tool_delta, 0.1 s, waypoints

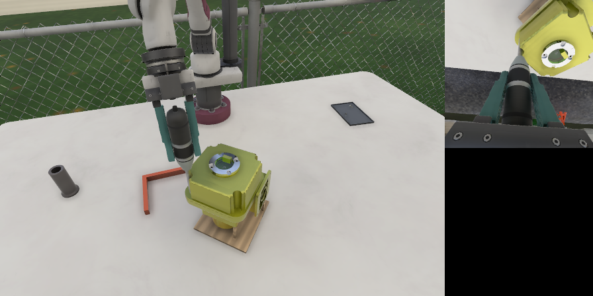R -81 297 337, 12 91 -40, 97 -1 26, 36. Camera 561, -2 65 76, 100 4 0

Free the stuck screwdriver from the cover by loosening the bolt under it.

R500499499501501500464
